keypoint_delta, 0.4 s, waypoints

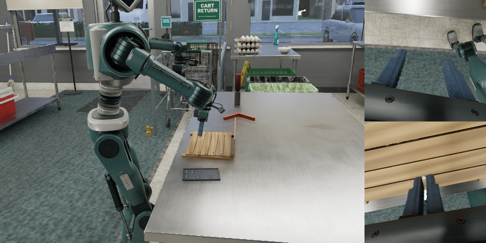R 73 562 1506, -17 98 -6, -10 -8 -99, 6. L -14 401 1858, 0 100 0, -31 -1 -95, 56. Base. Camera 631, -1 32 95, 100 2 0

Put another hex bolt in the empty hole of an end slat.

R457496589547502488563502501 L500500500 B500500500
